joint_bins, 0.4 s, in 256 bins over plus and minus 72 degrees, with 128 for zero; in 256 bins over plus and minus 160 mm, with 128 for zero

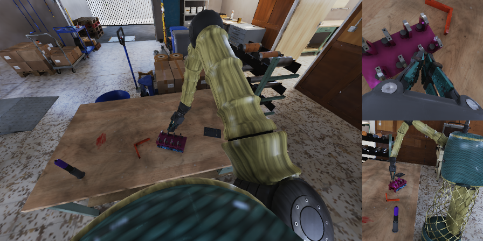R joints 118 13 -4 102 53 -37 24, 690 -239 874, -2 54 -84, 100 6 1, 6. Torso joints 769. Base. Head -27 47. Camera 121 -37 1617, 61 -31 -73, -45 -89 0

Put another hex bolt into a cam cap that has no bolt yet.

128 128 128 128 128 128 128 15 128 128 128 128 128 128
